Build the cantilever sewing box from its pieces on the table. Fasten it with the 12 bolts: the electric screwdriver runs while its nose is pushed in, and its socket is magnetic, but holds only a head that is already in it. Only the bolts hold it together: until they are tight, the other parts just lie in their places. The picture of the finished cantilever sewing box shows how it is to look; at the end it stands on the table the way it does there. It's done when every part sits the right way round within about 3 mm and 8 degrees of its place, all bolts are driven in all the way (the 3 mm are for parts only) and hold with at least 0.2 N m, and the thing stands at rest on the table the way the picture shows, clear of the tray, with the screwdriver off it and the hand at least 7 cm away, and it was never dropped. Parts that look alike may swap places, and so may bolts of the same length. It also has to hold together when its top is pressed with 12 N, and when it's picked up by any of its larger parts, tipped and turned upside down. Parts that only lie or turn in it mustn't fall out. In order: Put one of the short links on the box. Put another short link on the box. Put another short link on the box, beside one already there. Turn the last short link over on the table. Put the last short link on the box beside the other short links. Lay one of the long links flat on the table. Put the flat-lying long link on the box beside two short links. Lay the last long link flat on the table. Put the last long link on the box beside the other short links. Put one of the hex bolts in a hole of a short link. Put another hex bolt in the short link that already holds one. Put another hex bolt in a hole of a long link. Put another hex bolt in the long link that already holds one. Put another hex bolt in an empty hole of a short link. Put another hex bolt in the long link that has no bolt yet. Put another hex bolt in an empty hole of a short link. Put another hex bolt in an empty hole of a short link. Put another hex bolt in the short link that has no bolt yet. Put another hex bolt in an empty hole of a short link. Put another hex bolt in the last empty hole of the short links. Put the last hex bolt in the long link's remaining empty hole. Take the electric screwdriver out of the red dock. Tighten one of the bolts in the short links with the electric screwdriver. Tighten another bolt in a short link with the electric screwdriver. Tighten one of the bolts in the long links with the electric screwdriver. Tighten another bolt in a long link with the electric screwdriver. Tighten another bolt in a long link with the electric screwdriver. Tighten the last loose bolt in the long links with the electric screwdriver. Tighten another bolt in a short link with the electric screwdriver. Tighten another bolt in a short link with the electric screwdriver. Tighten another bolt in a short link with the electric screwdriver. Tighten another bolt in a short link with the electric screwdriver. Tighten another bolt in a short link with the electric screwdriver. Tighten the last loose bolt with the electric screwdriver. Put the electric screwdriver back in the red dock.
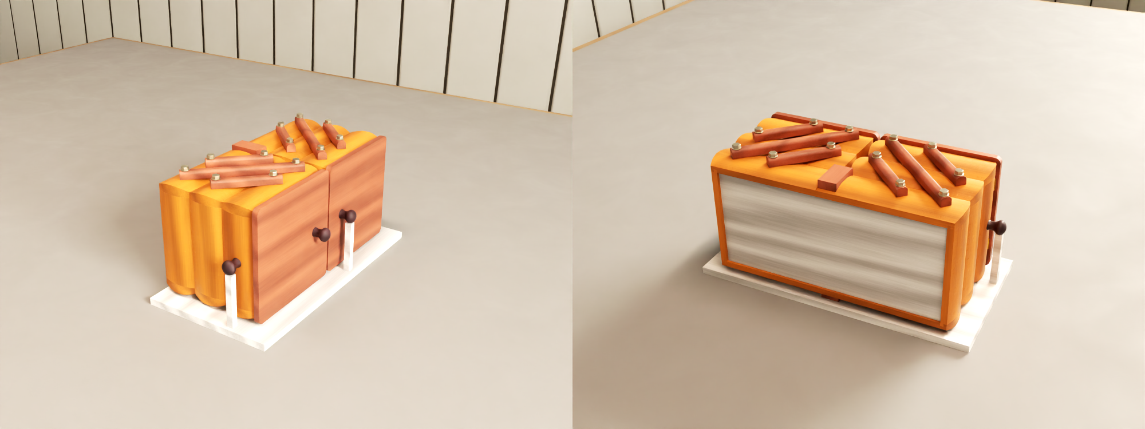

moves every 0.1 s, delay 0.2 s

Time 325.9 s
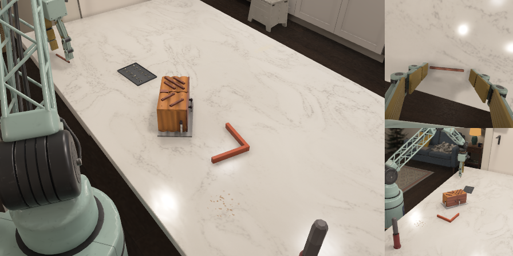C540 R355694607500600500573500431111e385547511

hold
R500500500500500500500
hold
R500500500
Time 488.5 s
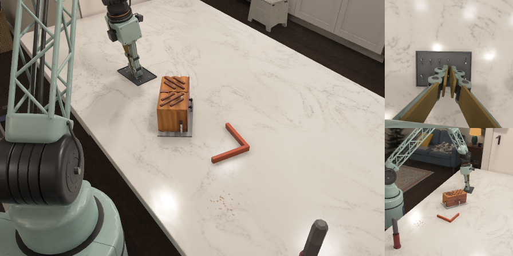C540 R441698575512599509557500418006e429521496

R504482492500503496500
R507478487500505493500
R510473479499508489500
R512470473498510486500
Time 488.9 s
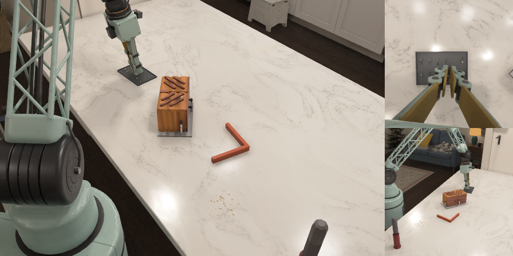C540 R442693573515598509555499416006e428518493

R514469469498512483500
R517470465498514480500
R518472464498516478500
R519475462497516478500
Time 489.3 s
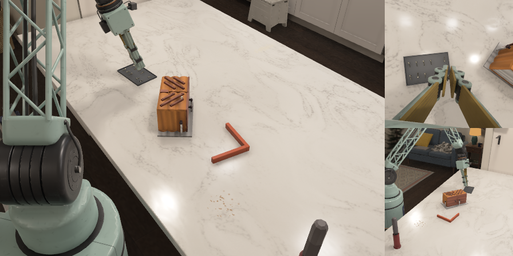C540 R446681562532595505542490410006e422510484

R518477461497517477500
R518480459497517477500
R518483460496517476500
R519485459496517476500
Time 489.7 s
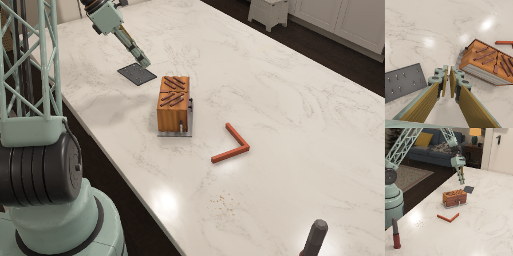C540 R454671546557582494516481403006e414508481

R518488460496517476500
R518490459496518476500
R518493459496518476500
R518495459497517477500
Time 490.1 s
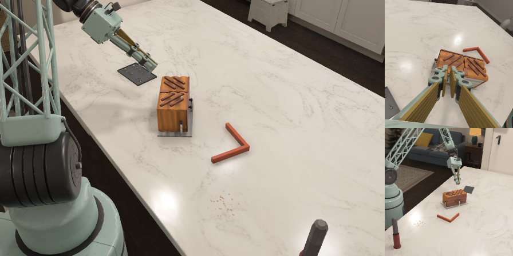C540 R463664527577558474484479404006e408516489

R518499460497517477500
R518502460497517477500
R517507462496517479500
R514510465497515481500
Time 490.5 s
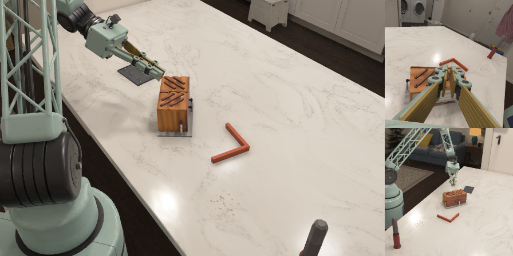C540 R469662512582537457459486410006e408525499

R512512473497512484500
R509512478498510488500
R506511486499507492500
R503509491499504496500
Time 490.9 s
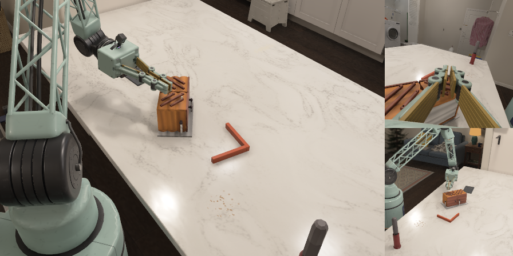C540 R477667497578512438438498422006e415546516

R501507496
R500504499
R500501501500500500500
hold
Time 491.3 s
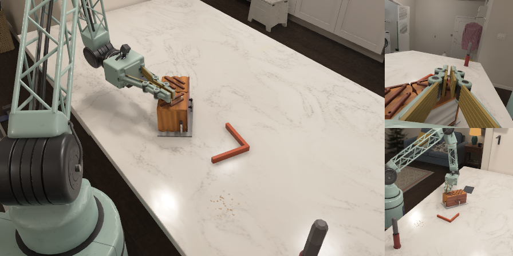C540 R478670494575507434434501425006e417550519

R500500500
hold
hold
hold
hold
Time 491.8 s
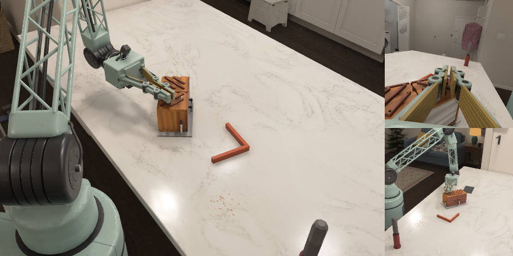C540 R478671494575507434434501425006e417551519

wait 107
R500500500501500500500
R500500500502500500500
hold
hold
hold
hold
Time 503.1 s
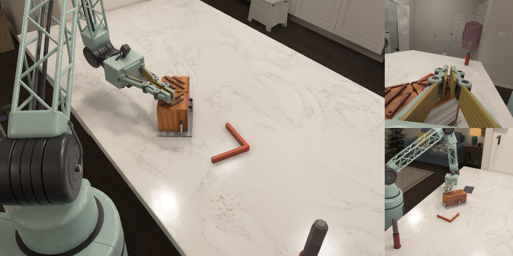C540 R478671494575508434434502425006e417550519

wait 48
R500501500
R500502500
R500502500
R500502500
R500502500
hold
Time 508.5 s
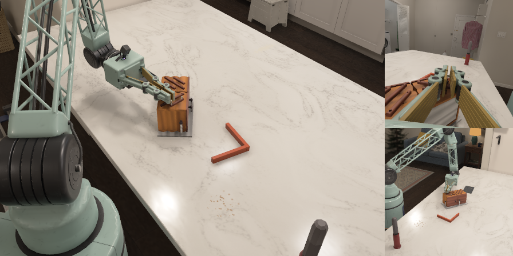C540 R478671494575508434434502425006e417551519

hold
hold
hold
hold
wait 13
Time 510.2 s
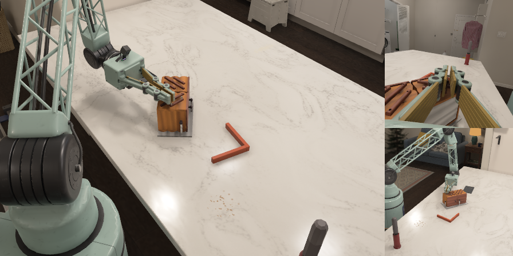C540 R478672494575508434434502425006e417551519

hold
R500501500
hold
R500502500
R500502500
R500502500
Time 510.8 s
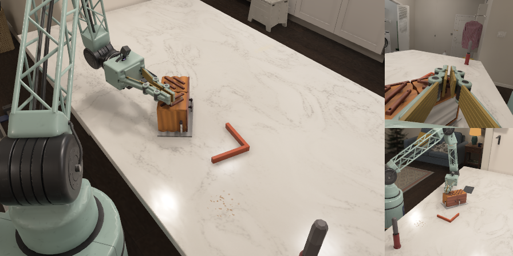C540 R478672494575508434434502425006e417551520

R500502500
R500502500
R500502500
hold
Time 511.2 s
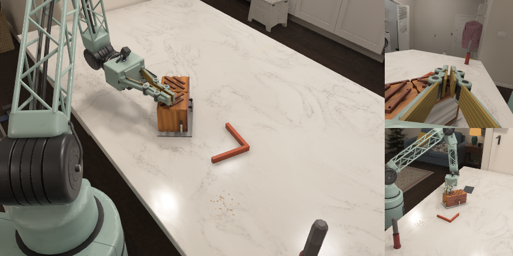C540 R478673494575508434434502425006e417552520

R500501500
hold
hold
hold
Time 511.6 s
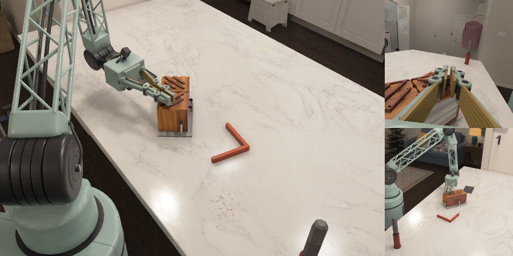C540 R478673494575508434434502425006e417552520

hold
hold
hold
hold
hold
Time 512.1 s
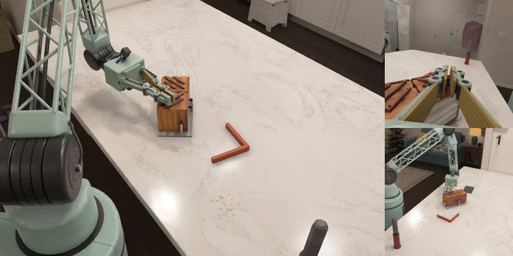C540 R478673494575508434434502425006e417552520

hold
hold
hold
hold
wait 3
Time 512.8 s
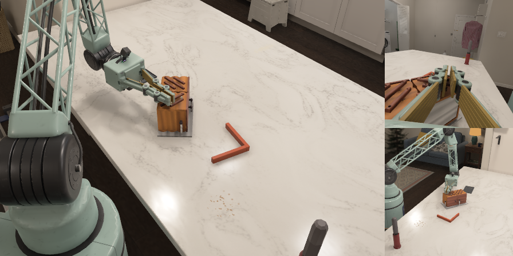C540 R478673494575508434434502425006e417552520

hold
hold
hold
R500500500
